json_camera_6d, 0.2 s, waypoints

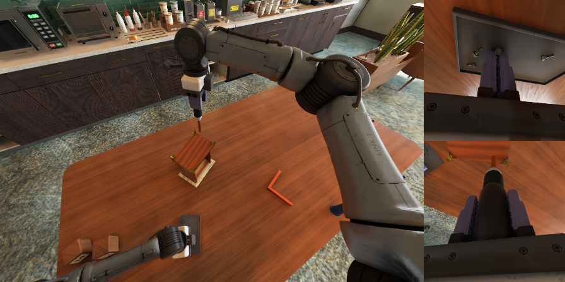R -45 -133 477, -1 59 81, 28 -77 57, 34. L -95 427 607, 25 55 80, -11 -80 59, 2. Base. Head -27 54. Camera 762, 0 -59 -81
{"right": {"position": [-0.045, -0.133, 0.477], "rotation": [-0.959, -0.233, 0.158, 0.282, -0.775, 0.566], "gripper": 0.034}, "left": {"position": [-0.095, 0.427, 0.607], "rotation": [-0.961, 0.239, 0.141, -0.113, -0.802, 0.587], "gripper": 0.002}, "base": [0.000, 0.000, 0.000], "head": [-0.471, 0.942]}

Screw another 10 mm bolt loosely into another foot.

{"right": {"position": [-0.045, -0.134, 0.476], "rotation": [-0.963, -0.225, 0.147, 0.268, -0.778, 0.568], "gripper": 0.000}, "left": {"position": [-0.095, 0.397, 0.582], "rotation": [-0.961, 0.240, 0.140, -0.115, -0.802, 0.586], "gripper": 0.005}, "base": [0.000, 0.000, 0.000], "head": [-0.488, 0.933]}
